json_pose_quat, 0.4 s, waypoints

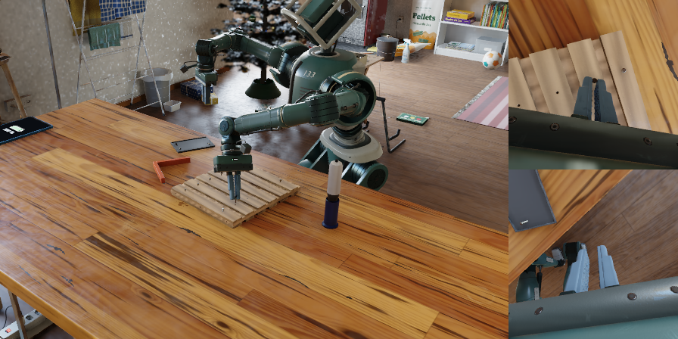R 384 -299 891, 0 -1 -100, 7 -100 1, 14. L 493 329 811, 12 51 -85, 99 -9 8, 6. Base. Camera 965 1601 1592, -34 -82 -45, -93 38 2
{"right": {"position": [0.384, -0.299, 0.891], "rotation": [0.005, 0.999, 0.034, -0.001], "gripper": 0.014}, "left": {"position": [0.493, 0.329, 0.811], "rotation": [0.150, -0.704, -0.656, -0.226], "gripper": 0.006}, "base": [0.000, 0.000, 0.000]}

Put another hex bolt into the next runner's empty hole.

{"left": {"position": [0.493, 0.329, 0.806], "gripper": 0.000}}
